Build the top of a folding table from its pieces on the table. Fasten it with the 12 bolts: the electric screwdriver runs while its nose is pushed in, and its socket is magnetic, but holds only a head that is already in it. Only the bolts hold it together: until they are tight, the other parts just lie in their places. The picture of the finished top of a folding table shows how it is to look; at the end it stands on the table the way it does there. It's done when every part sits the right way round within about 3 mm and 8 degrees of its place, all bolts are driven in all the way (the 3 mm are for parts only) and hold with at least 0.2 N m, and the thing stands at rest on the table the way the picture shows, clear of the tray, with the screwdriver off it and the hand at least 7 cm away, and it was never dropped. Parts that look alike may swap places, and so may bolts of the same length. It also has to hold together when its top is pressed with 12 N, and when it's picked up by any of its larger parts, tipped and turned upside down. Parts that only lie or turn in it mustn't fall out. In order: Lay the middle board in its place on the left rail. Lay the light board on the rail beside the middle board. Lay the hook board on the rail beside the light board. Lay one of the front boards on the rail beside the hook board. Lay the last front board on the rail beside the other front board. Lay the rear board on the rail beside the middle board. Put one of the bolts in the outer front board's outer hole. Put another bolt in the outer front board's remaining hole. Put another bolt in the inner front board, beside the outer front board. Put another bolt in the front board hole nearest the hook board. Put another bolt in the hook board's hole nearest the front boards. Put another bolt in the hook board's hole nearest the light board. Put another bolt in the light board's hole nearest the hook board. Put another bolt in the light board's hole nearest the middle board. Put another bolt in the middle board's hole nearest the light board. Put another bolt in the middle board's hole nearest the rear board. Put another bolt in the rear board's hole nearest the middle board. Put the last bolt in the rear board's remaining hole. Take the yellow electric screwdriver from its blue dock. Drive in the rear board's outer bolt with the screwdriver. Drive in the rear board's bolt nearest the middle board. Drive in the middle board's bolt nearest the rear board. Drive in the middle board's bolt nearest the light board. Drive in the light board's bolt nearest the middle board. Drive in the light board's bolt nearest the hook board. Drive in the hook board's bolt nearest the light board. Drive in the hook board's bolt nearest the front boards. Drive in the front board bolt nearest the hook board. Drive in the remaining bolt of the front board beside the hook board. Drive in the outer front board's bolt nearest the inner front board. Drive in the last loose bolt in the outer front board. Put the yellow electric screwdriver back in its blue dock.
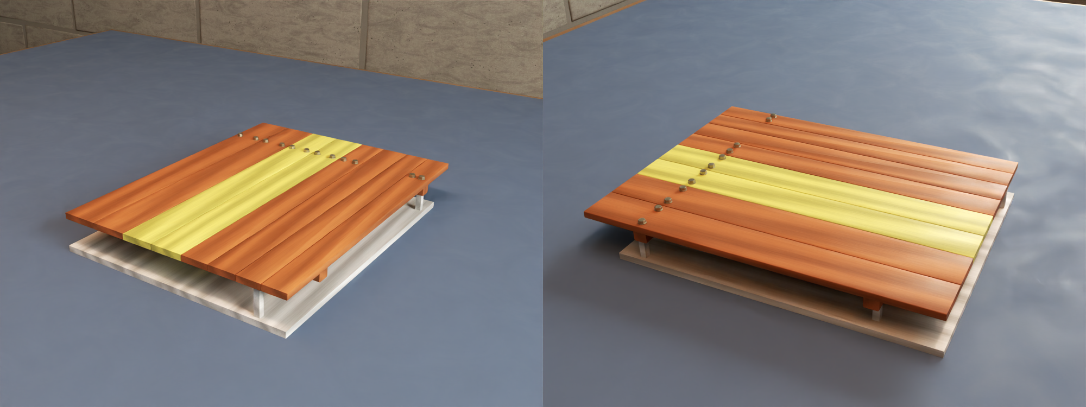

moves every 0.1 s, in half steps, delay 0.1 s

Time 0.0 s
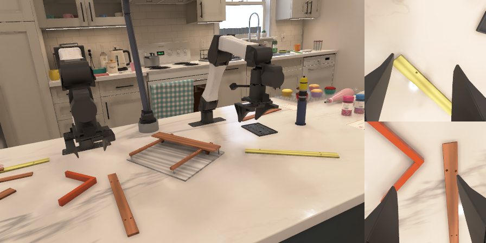C517 R424574430500600502592500540075 L559576490499600501591501540075

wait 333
R501502498
R508506490497500501500
R517510479496502500493
R531518463490502498500
R540524450486502496486
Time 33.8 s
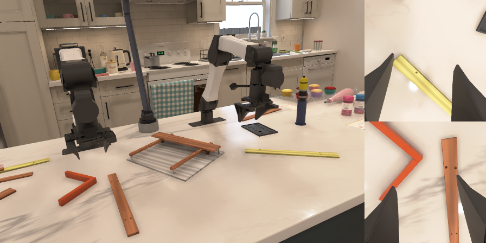C517 R426575427500600500592500540068 L559576490499600501591501540075

R554528438483504495500
R564530429481504494492
R567532428479504493500
R564536434479504493494
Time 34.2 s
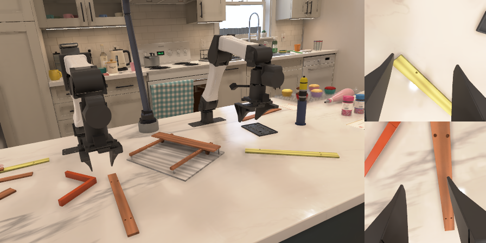C517 R437581415503599488593501537053 L559576490499600501591501540075

R559538442483504493500
R547540455487504495500
R529542471493504497500
R517538485496502498500
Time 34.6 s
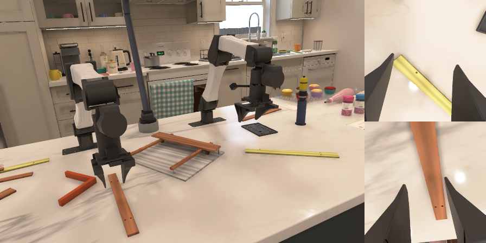C517 R447588404507597477594501535047 L559576490499600501591501540075

R509532495
R503524499
hold
R501512503
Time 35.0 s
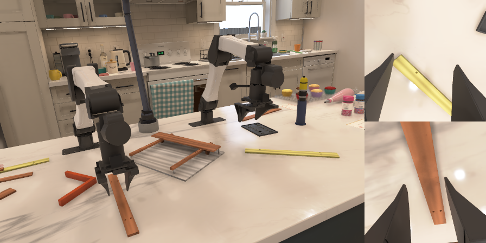C517 R449593403508597475594501534047 L559576490499600501591501540075

R501510503
hold
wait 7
R502508501500500500500
R502506501
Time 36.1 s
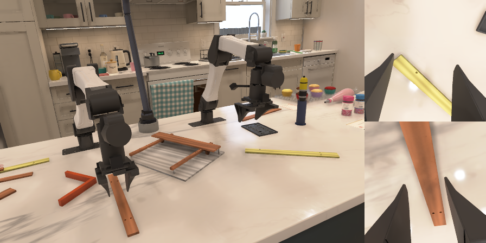C517 R449593403508597475594501534047 L559576490499600501591501540075

R504512502
R504522502501500498500
R504528500
R507528503
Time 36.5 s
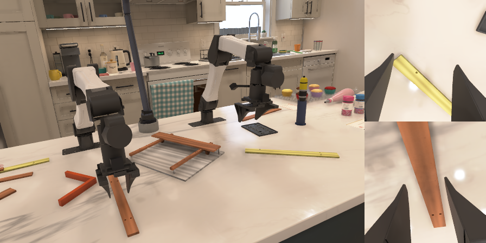C517 R449594403509596475594500534047 L559576490499600501591501540075

R503520499
R501514498
R504510502
hold
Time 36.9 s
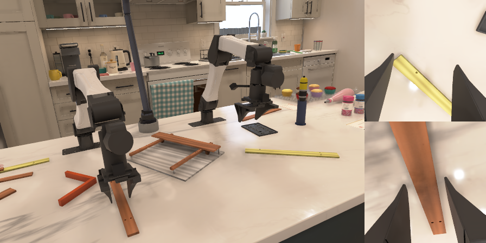C517 R450598402509596475594500534047 L559576490499600501591501540075

hold
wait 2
R501510503503500499473
hold
R503508503
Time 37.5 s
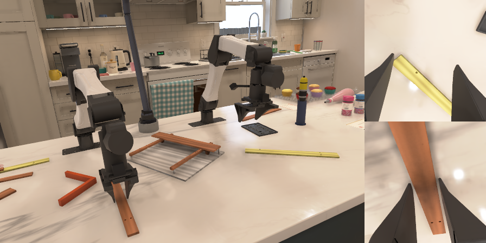C517 R450598402510596475594499534027 L559576490499600501591501540075

hold
hold
hold
R501508503502500501490
hold
R500508500
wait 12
R500506500
R498492499500500500500
R503478499498500499500 L498500499
R510462502497498497500 L491498496497506503500
R517444501494494493500 L484496491493514506500
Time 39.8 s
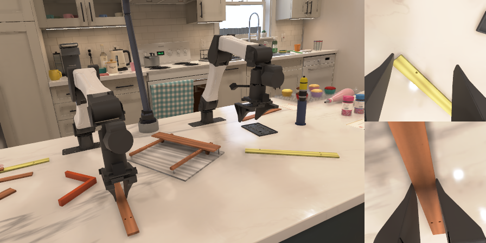C517 R450597403510596475594499535026 L559576490499600501592501540075

R536432502488490486500 L472492488489524511500
R556426506479486478500 L461490484485532515494
R578426515473478471500 L450488479480540518500
R589430526469474465500 L443488476477546519500
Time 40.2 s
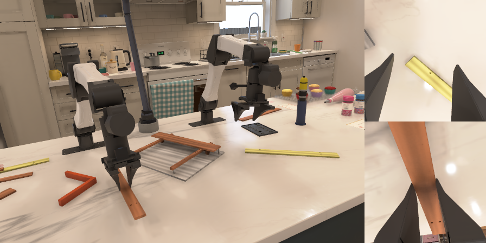C517 R456587403519594470591495540026 L554575488491600496596509526070

R592436538468470463500 L436486478474550520500
R583438550468470463500 L433486479474550522495
R576436558468468463500 L434482481472550521500
R571432564467468460500 L433480483471550518500
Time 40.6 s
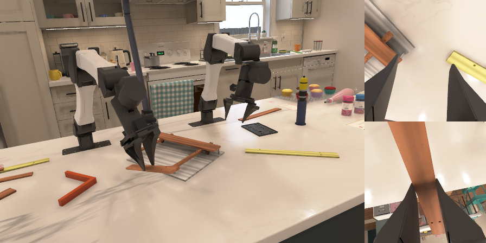C517 R474575411546578458579484559026 L542573483475596486597524492064

R564428570467468460500 L433480483469548517500
R555426577468468463500 L433480483468548519494
R541430584470468464500 L436478486468548519500
R531434593470468464500 L437476489466548518500
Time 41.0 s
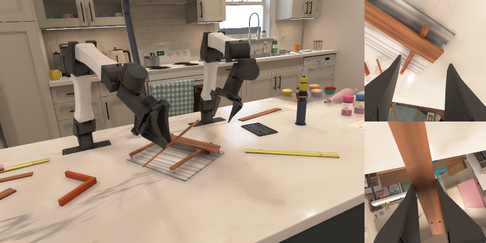C517 R486562424573554457560481578026 L529569480456587479584531455058

R518440596470468464500 L434474492464546518500
R513440599470468464500 L431474493464544518495
R504438599470468464500 L431470493463544517500
R498436603470470464500 L433468494462544519500
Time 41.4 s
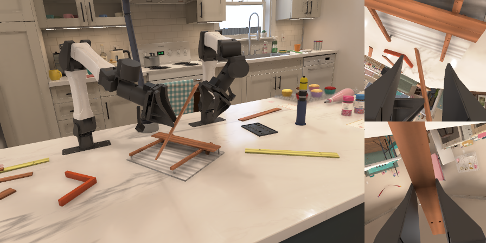C517 R491551443590527467538486592026 L516565478439576477561526425053

R487442605472470464500 L432464498462542519500
R480448606472470464500 L429462503461542521492
R471456607473472465500 L430460506459540520500
R464462606473472465500 L433460509459538520500
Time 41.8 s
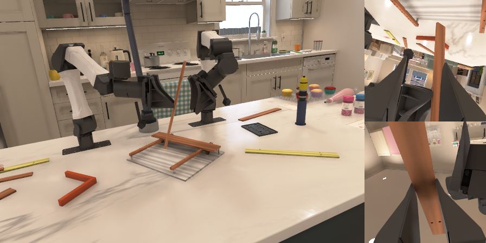C517 R489541463599500484516498599026 L503558477423561480533511406045

R459466598476476468500 L441460512464534520500
R460470581478480474500 L452466512470528516500
R466474560483486478500 L466474510476520512500
R476484538489490485500 L477484508484512508500
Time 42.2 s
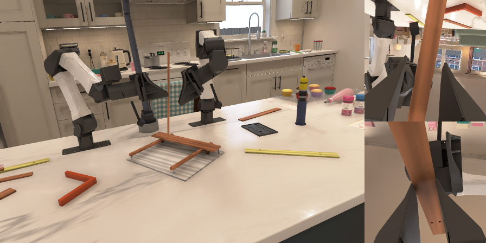C517 R482535482598479501501511599026 L491551479412546486511490401045

R487490521 L487490505
hold
L497496501497502501500
hold
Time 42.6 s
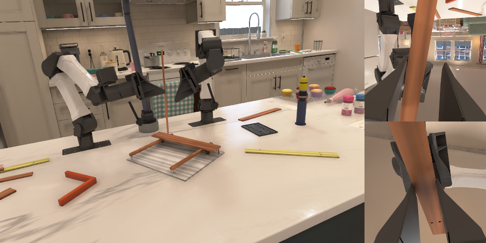C517 R479534486596474506498515599026 L488549480410542487506483402045

hold
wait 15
L495498502
L488500502
L480508502
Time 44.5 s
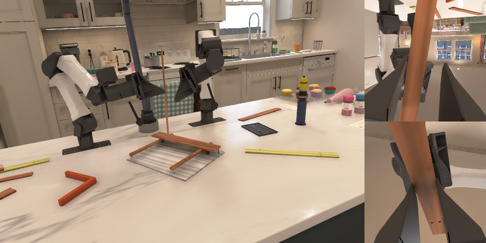C517 R479534486596474506498515599026 L488549480410542488506483402045

L475514503
L472514504502500501500
L472510504
L479508504
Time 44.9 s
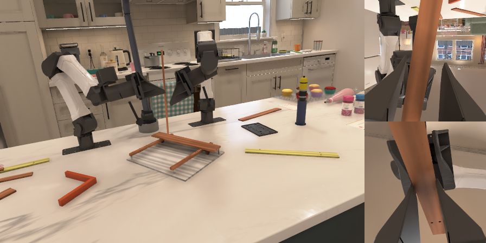C517 R479534486596474506498515599026 L483552480410541488506484401045

L488506504499500502500
hold
L497500501
L497498501500502500500
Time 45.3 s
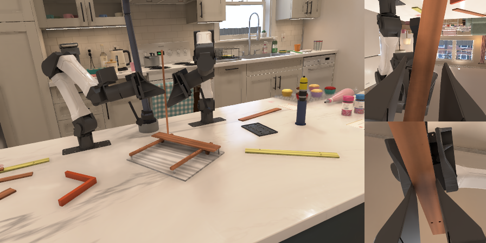C517 R479534486596474506498515599026 L481553481409540488506484401045

hold
hold
L498498499500500500475
hold
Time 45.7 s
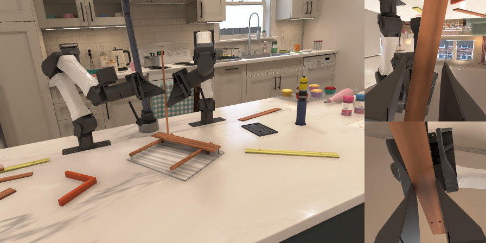C517 R479534486596474506498515599026 L481553481409541488505484401045

hold
hold
hold
hold
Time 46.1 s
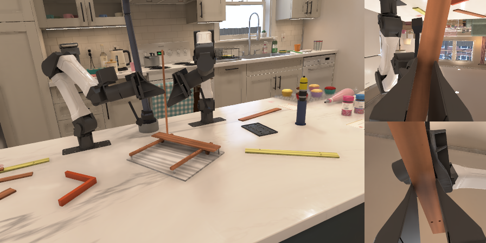C517 R479534486597474505499515599026 L481553481409541489506485401020

hold
R500500500500500500500 L500500500500500500500
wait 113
L503498499
L504498500500500500508
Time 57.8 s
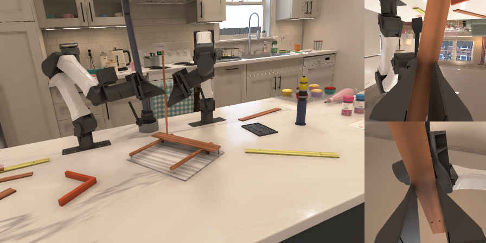C517 R479535486597475505499515599026 L481553481410541488506485401020

L504498500
L507498499502500501512
L508496497
L507496499500500500505
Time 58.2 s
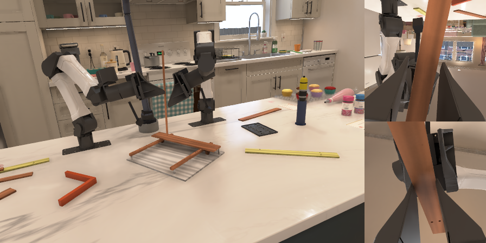C517 R479535486597475505499515599026 L482553481410541489506486401040

L504496500
L503496499
hold
hold
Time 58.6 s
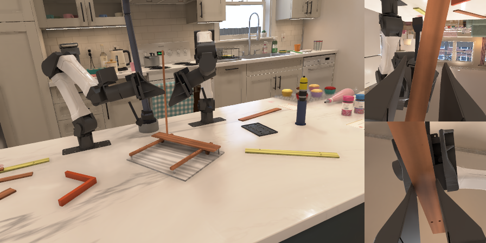C517 R479535486597475505499515599026 L483552481410541489506486401045

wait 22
L498502499501502503500
L492504499
L489504495501502503500
L487506495500502504500
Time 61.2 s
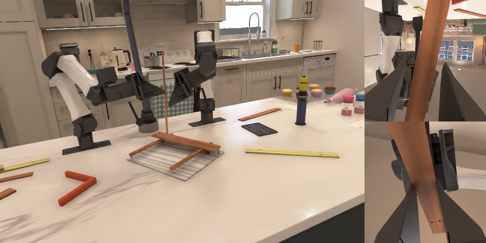C517 R479535486597475505499515599026 L482553481409541490505486401045

L486508496500504504500
L489508500
L492506499
hold
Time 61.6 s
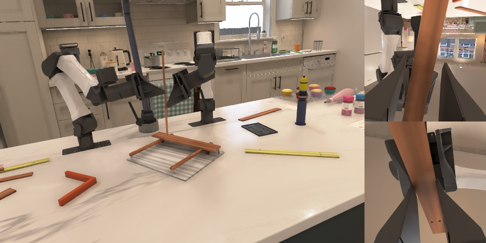C517 R479535486597475505499515599026 L480553480408539491504485401045

hold
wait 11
L497502501500502500475
hold
hold
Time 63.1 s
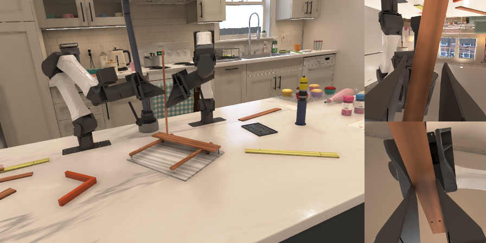C517 R479535486597475505499515599026 L480554480408539491503485401038

hold
hold
hold
L498502499500500500490
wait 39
R499496502498498499517
hold
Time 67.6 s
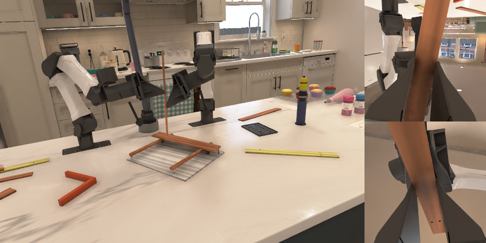C517 R479535486597475504499515599027 L480554480408539491503485401026

hold
R501496503501500498500
R497496501
R486498496
R474502496498500499500
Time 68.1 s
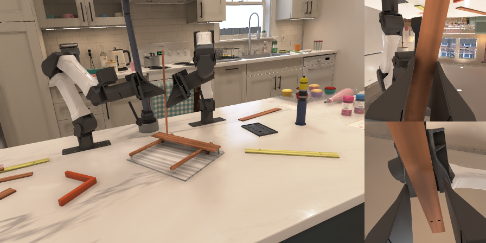C517 R479534486597474505499515599043 L480554480408539491503485401026

R460506488497504501500 L498500499
R454510476499506502500 L499498497
R452512458500512504500 L497500497501502498500
R456514440501518507500 L492504494500502494500
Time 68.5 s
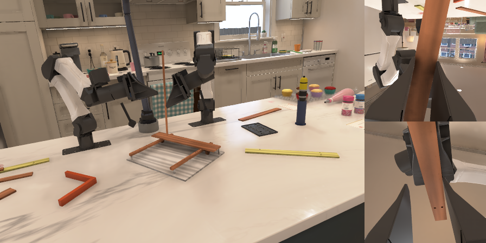C517 R471535482597475502502516599043 L480554480408539491503486401026

R467510423501524509500 L488508486500502485500
R472508410502530510500 L482514480500502474500
R469500403502532510500 L477520473499504461500
R463496402501532509508 L475522472499504450500
